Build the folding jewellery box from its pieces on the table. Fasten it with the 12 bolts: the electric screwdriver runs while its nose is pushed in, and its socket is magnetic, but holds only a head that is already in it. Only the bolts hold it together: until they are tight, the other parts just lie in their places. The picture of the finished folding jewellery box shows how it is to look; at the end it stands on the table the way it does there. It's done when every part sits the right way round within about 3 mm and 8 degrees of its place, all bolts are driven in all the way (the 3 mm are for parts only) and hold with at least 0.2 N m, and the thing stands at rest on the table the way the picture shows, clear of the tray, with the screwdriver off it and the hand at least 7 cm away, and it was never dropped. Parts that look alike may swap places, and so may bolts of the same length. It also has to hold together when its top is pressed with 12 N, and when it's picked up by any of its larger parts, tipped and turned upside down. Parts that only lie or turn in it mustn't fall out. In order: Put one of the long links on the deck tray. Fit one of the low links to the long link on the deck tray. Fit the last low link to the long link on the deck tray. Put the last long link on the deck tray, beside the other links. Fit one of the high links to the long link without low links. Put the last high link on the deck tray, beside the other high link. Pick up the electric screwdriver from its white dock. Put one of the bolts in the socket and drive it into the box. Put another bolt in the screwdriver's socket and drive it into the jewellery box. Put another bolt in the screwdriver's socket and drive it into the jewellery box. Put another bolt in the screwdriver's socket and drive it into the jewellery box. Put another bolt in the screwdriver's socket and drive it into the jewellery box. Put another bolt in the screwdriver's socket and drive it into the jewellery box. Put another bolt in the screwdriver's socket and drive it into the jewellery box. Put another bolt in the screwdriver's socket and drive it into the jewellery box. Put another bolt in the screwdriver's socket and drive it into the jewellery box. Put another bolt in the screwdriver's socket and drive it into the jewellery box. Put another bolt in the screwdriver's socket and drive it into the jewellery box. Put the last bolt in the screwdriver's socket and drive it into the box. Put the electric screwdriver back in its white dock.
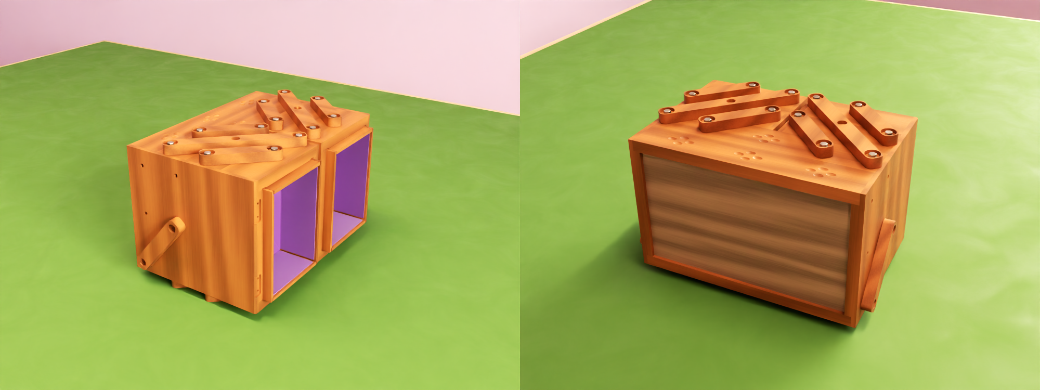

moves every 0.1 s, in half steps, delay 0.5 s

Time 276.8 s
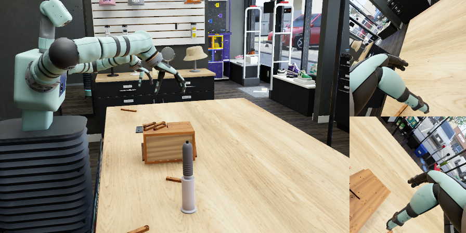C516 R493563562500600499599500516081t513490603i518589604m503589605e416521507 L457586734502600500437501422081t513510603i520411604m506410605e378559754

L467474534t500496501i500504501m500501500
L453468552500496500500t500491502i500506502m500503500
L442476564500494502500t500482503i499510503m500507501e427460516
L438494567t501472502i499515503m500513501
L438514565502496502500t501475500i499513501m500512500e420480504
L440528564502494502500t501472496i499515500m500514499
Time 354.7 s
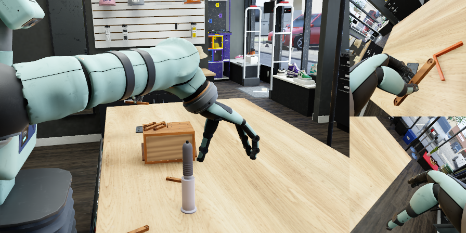C516 R522563401500600499599500516081t513490603i518589604m503589605e445521345 L457584622499600501443500418010t512474605i520450605m505452606e370557595

L566518438498504498500
L564522436500506498500
L564526436500506498500
L566528436
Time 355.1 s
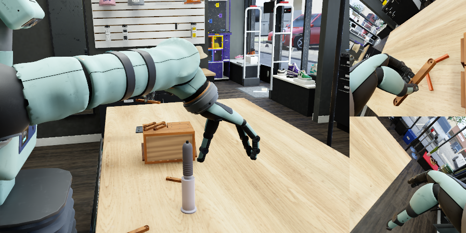C516 R522563401500600499599500516081t513490603i518589604m503589605e445521345 L473582608498600502440500420010t512474605i520450605m505452606e385551596

L563530444498504498500
L553532452
L538526463
L524518472500502500500
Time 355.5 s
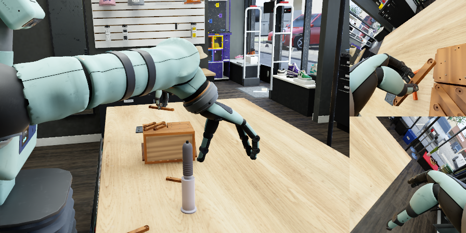C516 R522563401500600499599500516081t513490603i518589604m503589605e445521345 L488587595499600502437500422010t512474605i520450605m505452606e402559593

L513510484
L503502495
L498498498500500498500
hold
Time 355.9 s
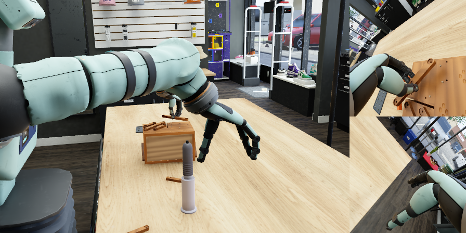C516 R522563401500600499599500516081t513490603i518589604m503589605e445521345 L500595584499600501436500423010t512474605i520450605m505452606e415566587

hold
hold
hold
hold
